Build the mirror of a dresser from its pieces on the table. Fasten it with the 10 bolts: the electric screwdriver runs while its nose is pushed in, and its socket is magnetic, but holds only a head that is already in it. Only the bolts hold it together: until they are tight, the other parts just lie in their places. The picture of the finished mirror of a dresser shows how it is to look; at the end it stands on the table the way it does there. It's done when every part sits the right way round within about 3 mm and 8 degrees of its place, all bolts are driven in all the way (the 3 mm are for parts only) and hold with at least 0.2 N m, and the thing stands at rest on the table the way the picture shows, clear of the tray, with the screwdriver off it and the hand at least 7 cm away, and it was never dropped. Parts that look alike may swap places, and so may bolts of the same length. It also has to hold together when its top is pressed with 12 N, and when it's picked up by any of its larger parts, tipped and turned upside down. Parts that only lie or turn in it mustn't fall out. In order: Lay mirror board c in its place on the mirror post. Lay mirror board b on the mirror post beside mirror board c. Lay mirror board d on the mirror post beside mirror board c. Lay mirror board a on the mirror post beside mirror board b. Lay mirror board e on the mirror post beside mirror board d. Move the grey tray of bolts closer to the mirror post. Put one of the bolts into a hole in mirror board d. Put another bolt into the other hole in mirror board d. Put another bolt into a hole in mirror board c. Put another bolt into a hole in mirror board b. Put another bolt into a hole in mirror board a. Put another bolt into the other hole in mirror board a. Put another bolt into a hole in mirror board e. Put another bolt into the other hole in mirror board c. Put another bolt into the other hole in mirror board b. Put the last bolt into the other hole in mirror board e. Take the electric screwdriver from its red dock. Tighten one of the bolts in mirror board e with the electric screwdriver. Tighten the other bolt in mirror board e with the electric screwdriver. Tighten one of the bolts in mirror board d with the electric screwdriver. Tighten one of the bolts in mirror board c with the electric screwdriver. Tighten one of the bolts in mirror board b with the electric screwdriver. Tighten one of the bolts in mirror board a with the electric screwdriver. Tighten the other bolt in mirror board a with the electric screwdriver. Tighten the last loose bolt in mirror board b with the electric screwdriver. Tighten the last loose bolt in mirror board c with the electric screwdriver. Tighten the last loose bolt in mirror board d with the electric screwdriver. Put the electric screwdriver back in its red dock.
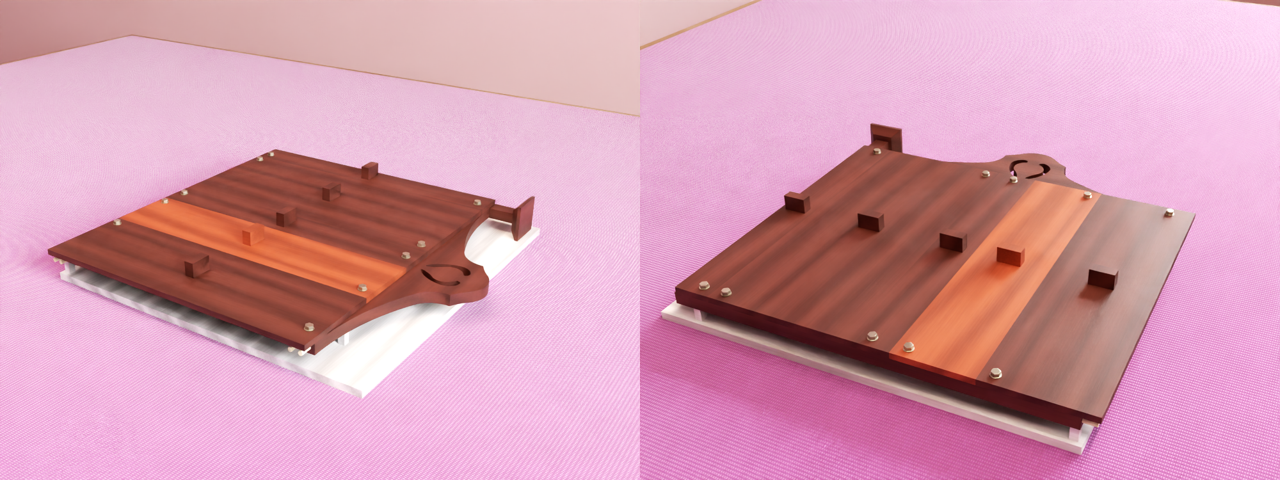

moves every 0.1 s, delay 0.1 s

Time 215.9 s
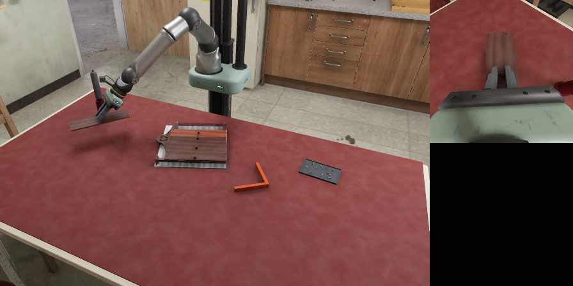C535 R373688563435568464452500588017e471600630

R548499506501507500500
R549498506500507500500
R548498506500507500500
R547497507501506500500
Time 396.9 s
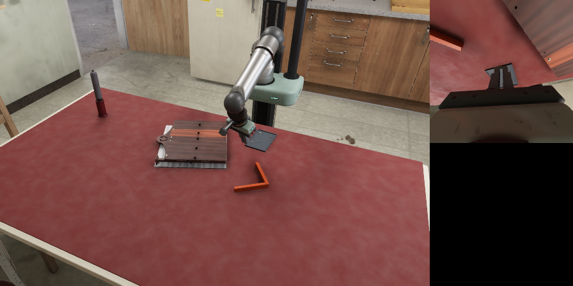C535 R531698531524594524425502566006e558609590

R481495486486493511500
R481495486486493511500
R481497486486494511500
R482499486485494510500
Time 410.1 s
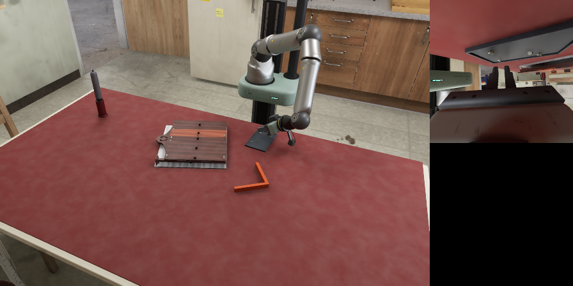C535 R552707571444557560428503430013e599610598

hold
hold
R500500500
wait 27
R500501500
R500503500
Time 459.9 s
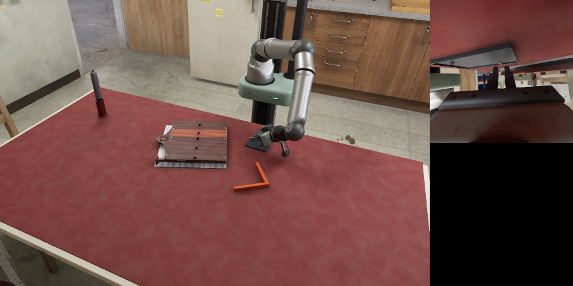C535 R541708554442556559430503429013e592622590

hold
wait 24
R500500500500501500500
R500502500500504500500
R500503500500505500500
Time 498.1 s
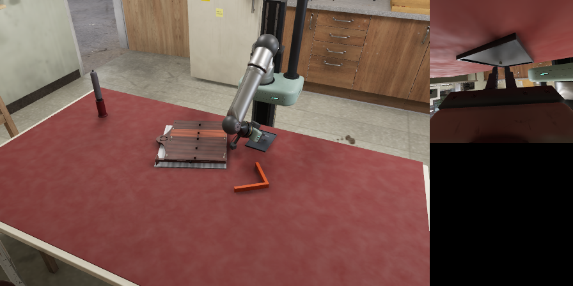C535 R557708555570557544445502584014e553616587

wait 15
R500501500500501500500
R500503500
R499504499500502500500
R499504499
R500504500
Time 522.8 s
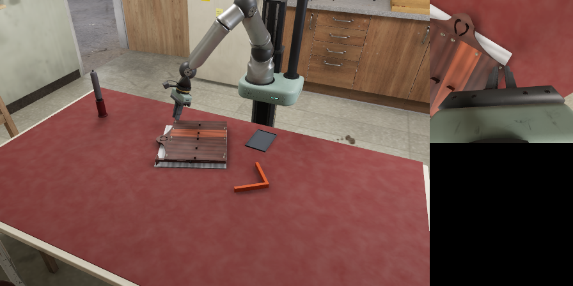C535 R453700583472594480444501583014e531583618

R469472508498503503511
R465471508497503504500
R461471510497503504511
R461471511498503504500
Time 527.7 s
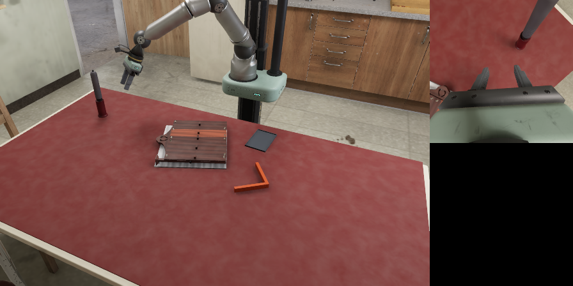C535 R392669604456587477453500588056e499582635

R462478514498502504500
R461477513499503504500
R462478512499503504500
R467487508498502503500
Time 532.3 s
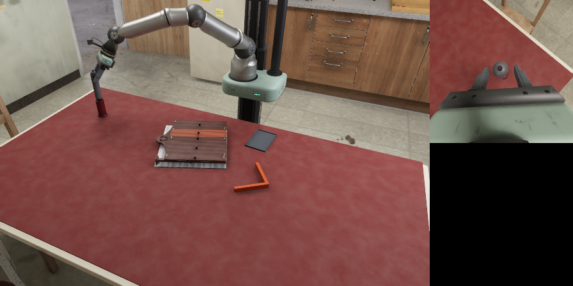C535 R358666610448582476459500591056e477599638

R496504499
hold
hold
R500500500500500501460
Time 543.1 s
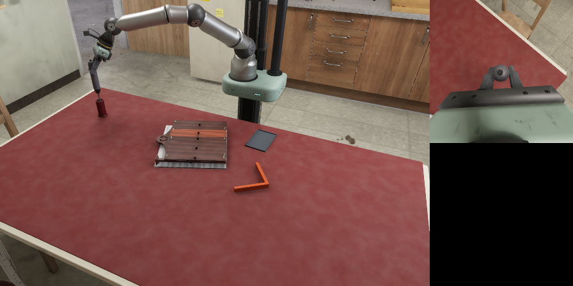C535 R356652610447582476459500591031e477598639

R513465496500496500500
R524473493500494501500
R534481490500492501500
R542487488500489500500e534471503
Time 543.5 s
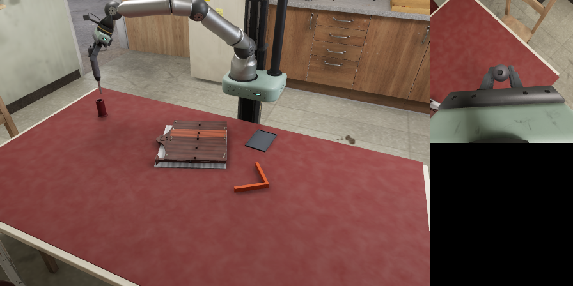C535 R363637608448581474454500589031e482591641

R546494487500488499500
R548499485500488500500
R548503485500488500500
R547506486500488499500
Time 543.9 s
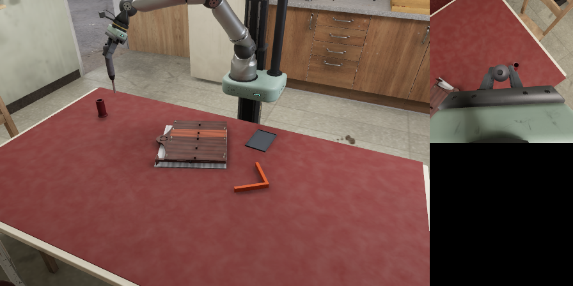C535 R383634601453581465439500580031e498578644

R547507486500487499500
R549507485500487499500
R549507486500488500500
R547507486500488500500
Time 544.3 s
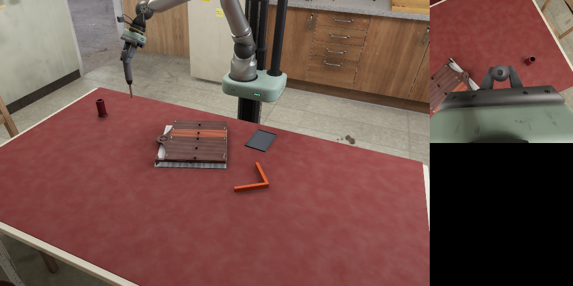C535 R404637595461581456425500566031e510569651

R546507486500488499500
R546510486500488499500
R546513487500488500500
R545515487500488500500
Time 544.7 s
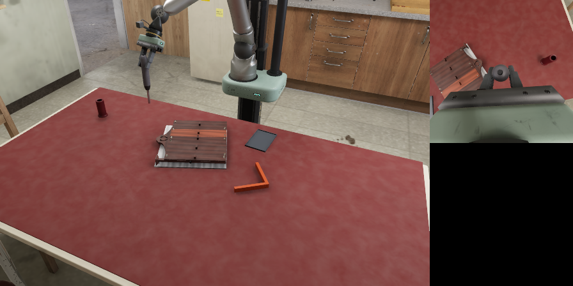C535 R426641588470581450414500551031e519564658

R544517488500489500500
R541520489500490499500
R536520491500490499500e507499500
R527518493500492500500
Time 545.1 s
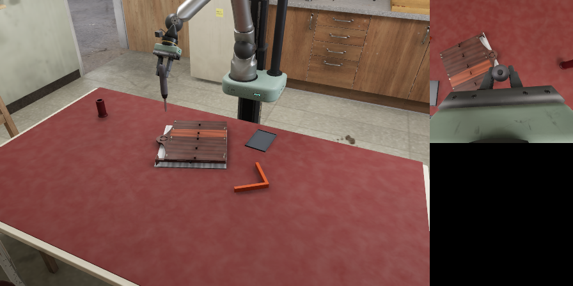C535 R445649583479581445407500536031e523561662

R518515495500495500500
R508511497
R503506499
R500502500
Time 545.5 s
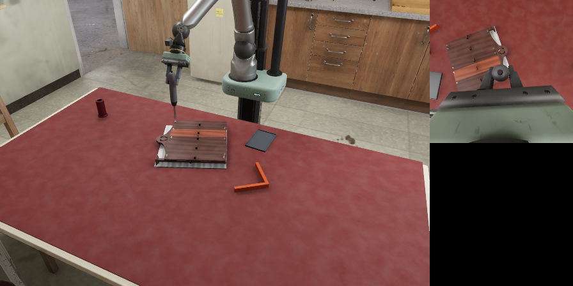C535 R454657580484581444404500528031e524562661

hold
hold
hold
hold
hold
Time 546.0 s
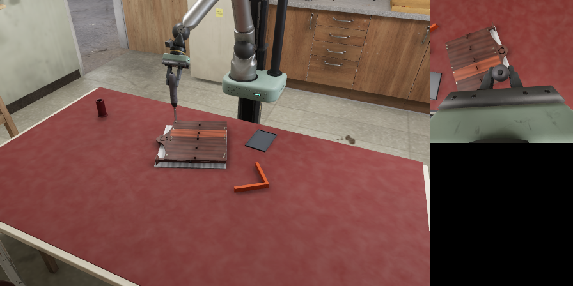C535 R454657580484581444404500528031e524562661

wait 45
R500500500
R500502500
R499504500
R499504500
R500503500
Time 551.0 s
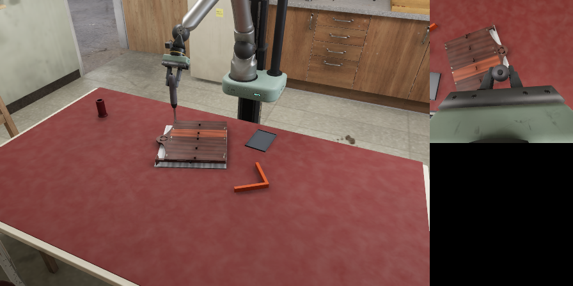C535 R454659580484581444404500528031e524562660

R500504500
R500505500
R501507500
R501507499
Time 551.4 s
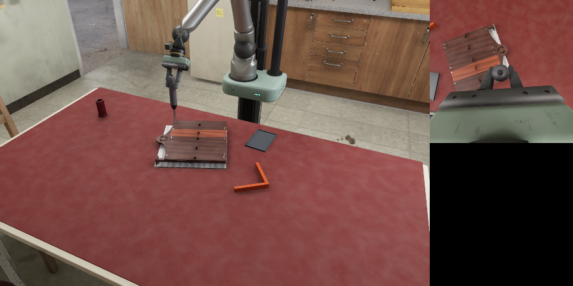C535 R453660580484581444404500528031e523562659

R501505499501500500500
hold
R501504500
hold
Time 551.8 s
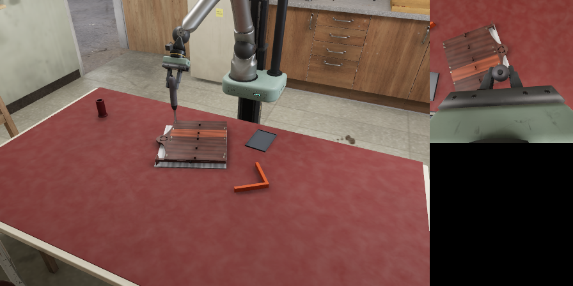C535 R454661580484581444404500528031e523563659

R500504500
R500504500
hold
R500504500
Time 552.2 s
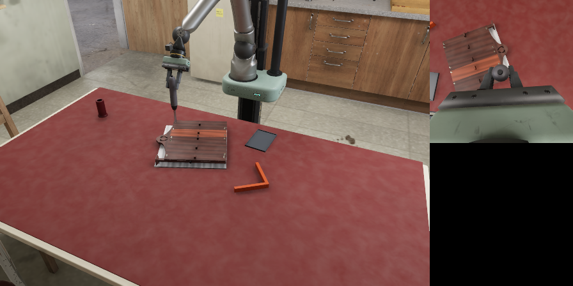C535 R454661580484581444404500528031e523563659

hold
R500504501
hold
R500504500
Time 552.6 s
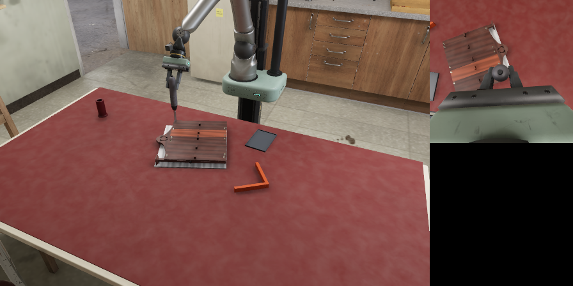C535 R454661580484581444404500528031e523563659

R500505500
hold
hold
hold
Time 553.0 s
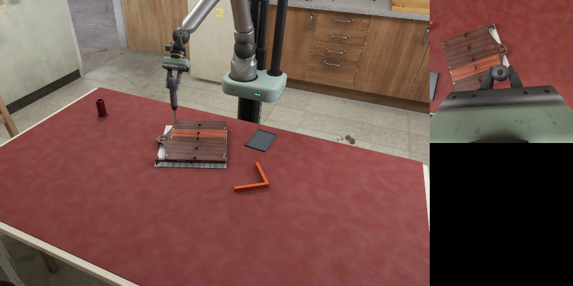C535 R454661580484581444404500528031e522563659

R500504500
hold
hold
R500504500
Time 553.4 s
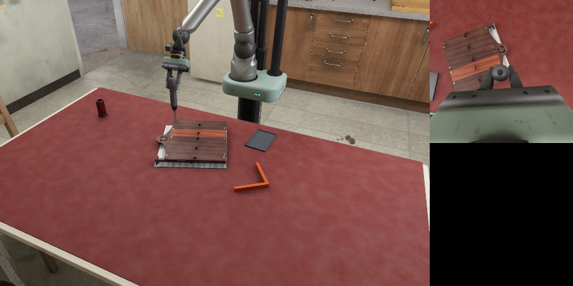C535 R454661580484581444404500528031e522563659

hold
R500505500
hold
hold
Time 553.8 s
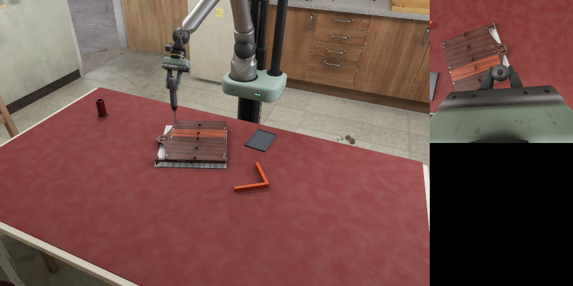C535 R454662580484581444404500528031e522563658

hold
hold
hold
hold
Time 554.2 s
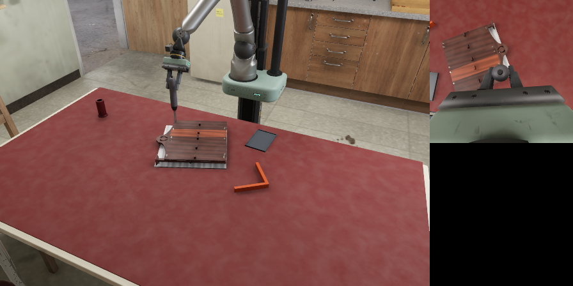C535 R454662580484581444404500528031e522563658

hold
hold
hold
hold
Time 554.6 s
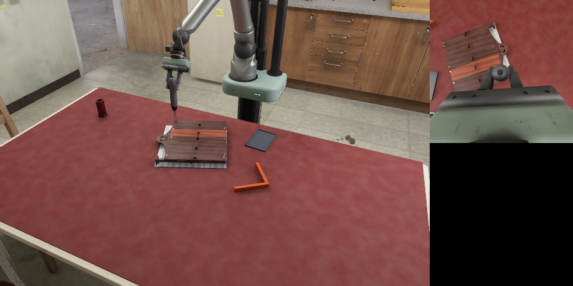C535 R454662580484581444404500527031e522563658

R500503500500499500500
R500500500500496500500
R500497499500495500500
R500496499500496500500
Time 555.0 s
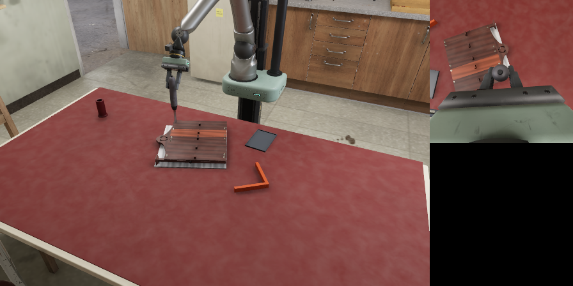C535 R454661580486581443403501524031e522563659

R500495499
R500495500500499501500
hold
R501499500
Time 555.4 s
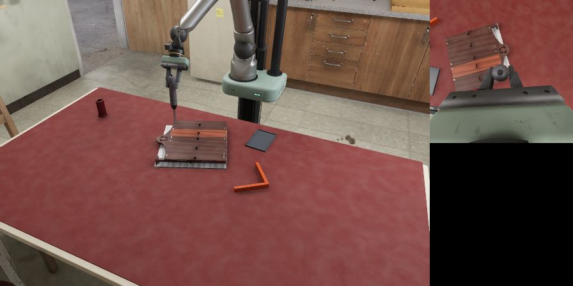C535 R454660580488582444402500521031e522563659

hold
hold
hold
hold
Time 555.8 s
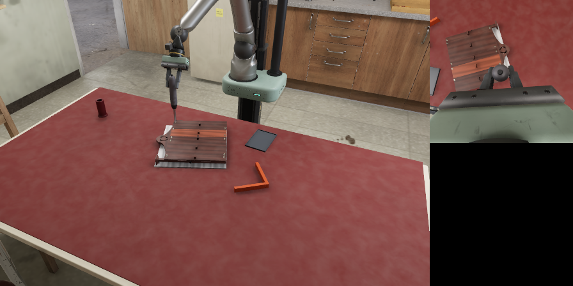C535 R454660580488582443402500521031e522563659

hold
hold
hold
hold
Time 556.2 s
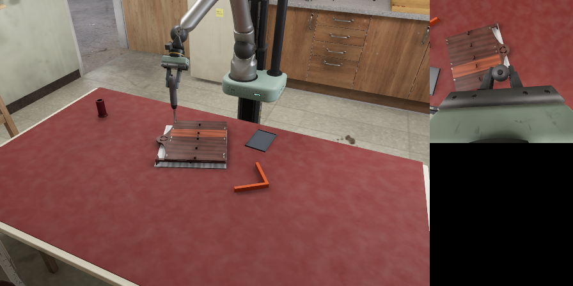C535 R454660580488582443402500521031e522563659

hold
hold
hold
hold
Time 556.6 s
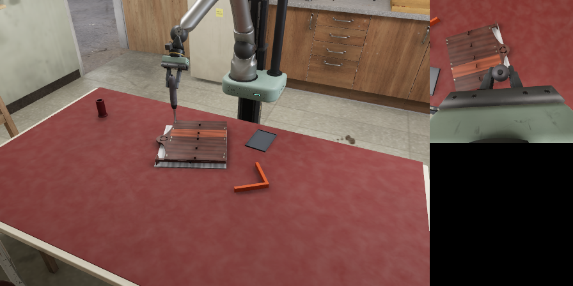C535 R454660580488582443402500521031e522563659

hold
hold
hold
hold
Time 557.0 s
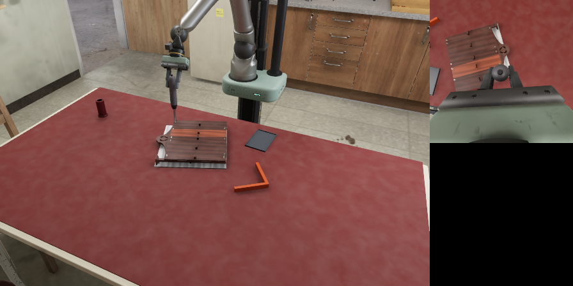C535 R454660580488582443402500521031e522563659

hold
hold
hold
hold
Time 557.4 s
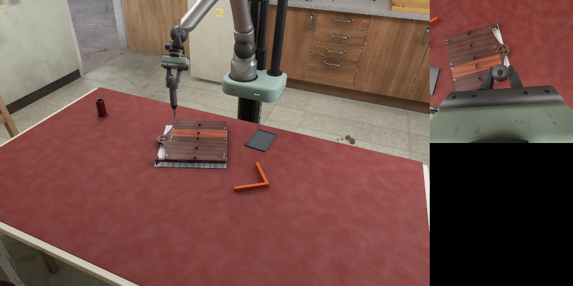C535 R454660580488582443402500521031e522563659

hold
hold
hold
hold
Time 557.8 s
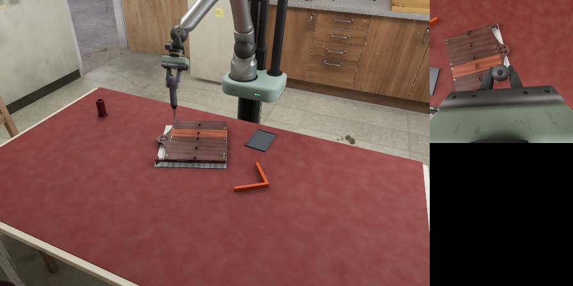C535 R454660580488582443402500521031e522563659

hold
hold
hold
hold
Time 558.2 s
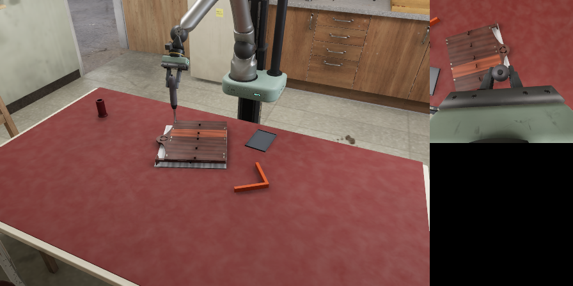C535 R454660580488582443402500521031e522563659

hold
hold
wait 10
R500496501
R500491501
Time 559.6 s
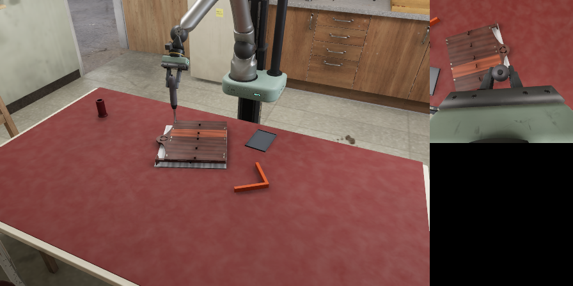C535 R454660580488582443402500521031e522563659

R504490499
R509493498
R518493496
R528490493
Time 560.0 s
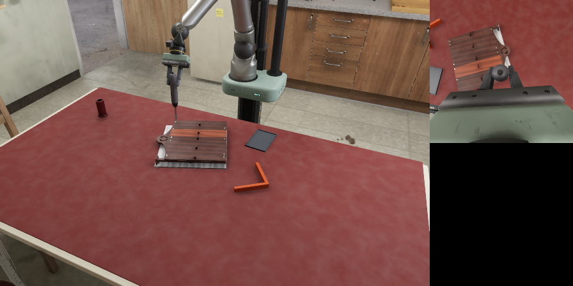C535 R456657580488582444402500521031e524562661

R538489491
R546489490
R549491490499500499500
R548493490
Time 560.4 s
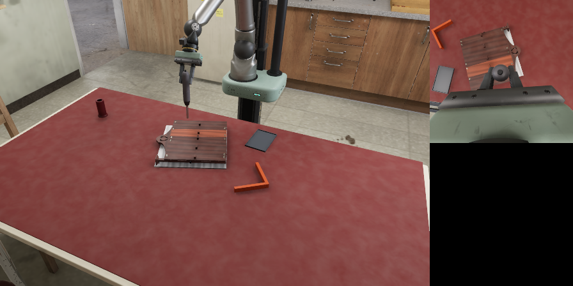C535 R472653576487582444402500522031e531559668

R548496490
R550499489500501500500
R549504488
R545508488
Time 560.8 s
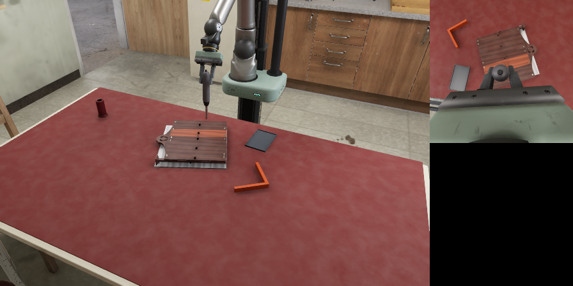C535 R494651571487581443402500522031e536558675

R536511490
R527511493
R516509496
R508506498
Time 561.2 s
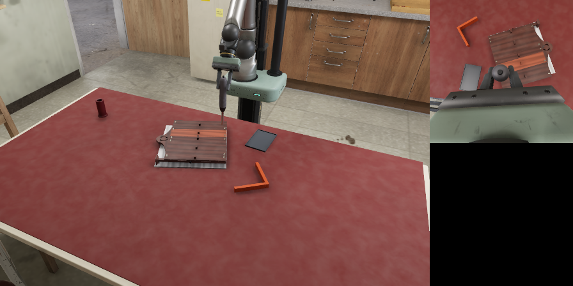C535 R510656566487581443403500523031e537558672

R502503499
hold
R500499501
hold
